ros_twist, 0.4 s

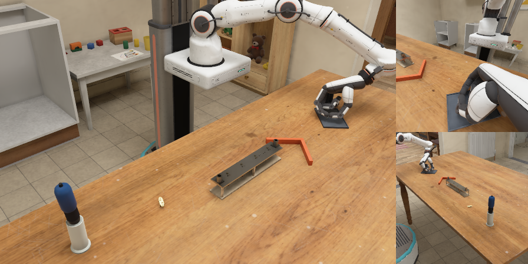R 639 98 18, 13 -51 -85, -97 -25 1, 0, tips 25 56 154, 27 76 157, 9 63 97, -15 58 87, -31 57 78. Base. Camera 1133 -1091 717, -60 59 -55, 69 72 1

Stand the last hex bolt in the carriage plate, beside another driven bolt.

twist: {linear: {x: -0.001, y: -0.039, z: 0.068}, angular: {x: 0.21, y: 0.11, z: 0.10}}
gripper: {position: 0.000}
thumb: {thumb_x: 0.000, thumb_y: 0.000, thumb_z: 0.000}
index: {index_x: 0.000, index_y: 0.000, index_z: 0.000}
middle: {middle_x: 0.000, middle_y: 0.000, middle_z: 0.000}
ring: {ring_x: 0.000, ring_y: 0.000, ring_z: 0.000}
little: {little_x: 0.000, little_y: 0.000, little_z: 0.000}
cmd_vel: {linear: {x: 0.000, y: 0.000}, angular: {z: 0.000}}
